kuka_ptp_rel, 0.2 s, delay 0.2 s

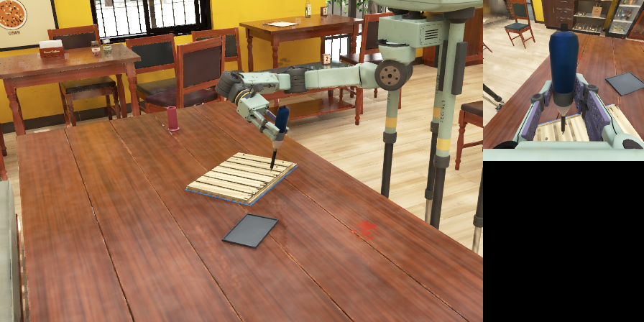R joints 53 80 -77 84 -39 88 -76, 724 78 168, -29 85 -44, 94 33 1, 37. Torso joints 606. Base. Camera 1398 1373 690, -36 -85 -39, -91 41 -5

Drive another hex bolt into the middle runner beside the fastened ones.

PTP_REL {A1 -0.03, A2 -0.18, A3 -0.11, A4 -0.10, A5 -0.16, A6 0.00, A7 -0.18}
GRIP(19.8)
